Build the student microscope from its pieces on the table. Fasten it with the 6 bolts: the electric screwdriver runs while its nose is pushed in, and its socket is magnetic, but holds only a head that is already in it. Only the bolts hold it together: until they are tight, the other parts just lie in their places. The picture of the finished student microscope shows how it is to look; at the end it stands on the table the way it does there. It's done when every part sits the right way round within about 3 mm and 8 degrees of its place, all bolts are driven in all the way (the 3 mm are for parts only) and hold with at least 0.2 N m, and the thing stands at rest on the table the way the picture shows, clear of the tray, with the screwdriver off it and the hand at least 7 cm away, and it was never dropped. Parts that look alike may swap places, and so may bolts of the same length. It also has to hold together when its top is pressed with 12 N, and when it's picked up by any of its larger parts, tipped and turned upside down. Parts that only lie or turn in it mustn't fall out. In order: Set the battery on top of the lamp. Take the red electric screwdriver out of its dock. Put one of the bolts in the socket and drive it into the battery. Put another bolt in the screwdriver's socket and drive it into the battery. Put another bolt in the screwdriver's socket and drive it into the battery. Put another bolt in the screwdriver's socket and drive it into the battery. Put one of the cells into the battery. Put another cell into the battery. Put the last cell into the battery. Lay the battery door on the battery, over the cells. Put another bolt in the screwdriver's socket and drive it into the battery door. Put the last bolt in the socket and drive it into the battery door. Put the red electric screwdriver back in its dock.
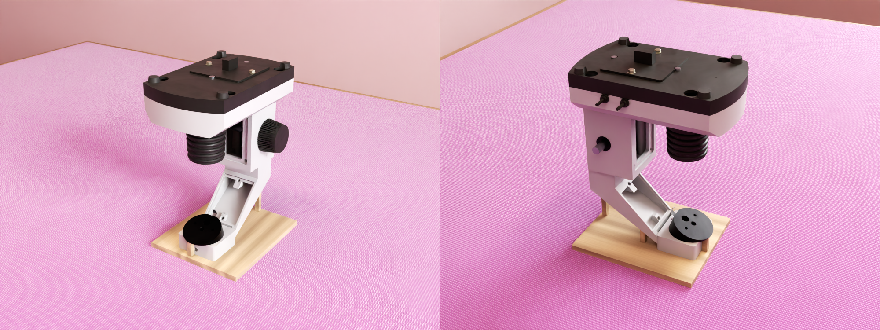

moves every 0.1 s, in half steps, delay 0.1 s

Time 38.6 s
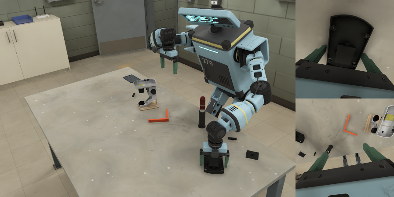C528 R522653627500600500446500584110e506630696 L567739515500600500598500482110e630658551

hold
hold
L500500500500500500490
L500500500500500500490
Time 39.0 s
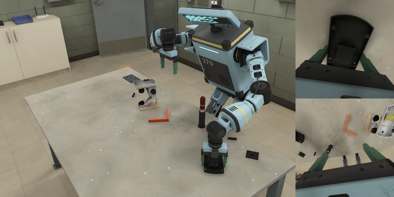C528 R522653627500600500446500584110e506630696 L567739515500600500598500482096e630658551

L500500500500500500490
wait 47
R500500500497498500500 L500496500
R500502503490490495500e489494523 L500486500
R500504506482480492500e478490547 L500472503
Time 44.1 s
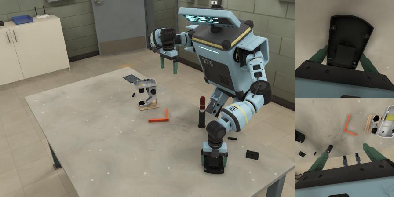C528 R522653627500600498445502584110e506630696 L567739515500600501598500482095e630658551

R498504513472468487500e468498566 L497454511503498503500
R499508517464460484500 L493448525508496503500
R499504517454456485500 L483440544515492508500
R499506517450454486500 L476444567523488511500
